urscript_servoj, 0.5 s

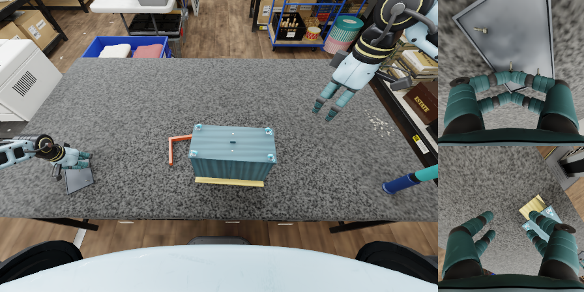R joints 92 64 -77 106 -85 104 88, 453 -289 1101, 1 0 -100, -70 71 -1, 56, tips 18 -36 131, 19 36 131, -19 36 131, -19 -36 131. L joints 72 73 -115 70 -85 37 93, 439 565 780, 20 9 -98, -10 99 7, 0, tips 19 6 109, 19 -7 109, -19 -6 109, -19 6 109. Torso joints 746. Base. Head 0 58. Camera 122 1 1431, 53 0 -85, 0 -100 0
servoj([1.6063, 1.1132, -1.3415, 1.8548, -1.4874, 1.8128, 1.5435]) # right
rq_move(128) # right
set_thumb([0.018, -0.036, 0.131]) # right
set_index([0.019, 0.036, 0.131]) # right
set_middle([-0.019, 0.036, 0.131]) # right
set_ring([-0.019, -0.036, 0.131]) # right
servoj([1.2634, 1.2800, -2.0100, 1.2176, -1.4757, 0.6449, 1.6294]) # left
rq_move(255) # left
set_thumb([0.019, 0.006, 0.109]) # left
set_index([0.019, -0.007, 0.109]) # left
set_middle([-0.019, -0.006, 0.109]) # left
set_ring([-0.019, 0.006, 0.109]) # left
set_torso([0.746])
set_base([0.000, 0.000, 0.0000])
set_head([0.0011, 1.0132])

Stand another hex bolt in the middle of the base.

servoj([1.6000, 1.1166, -1.3448, 1.8601, -1.4920, 1.8048, 1.5442]) # right
servoj([1.2769, 1.2349, -2.0037, 1.1518, -1.4305, 0.6744, 1.5908]) # left
set_thumb([0.019, 0.002, 0.106]) # left
set_index([0.019, -0.001, 0.104]) # left
set_middle([-0.019, 0.000, 0.105]) # left
set_ring([-0.019, 0.000, 0.105]) # left
set_torso([0.749])
set_base([0.000, 0.000, -0.0002])
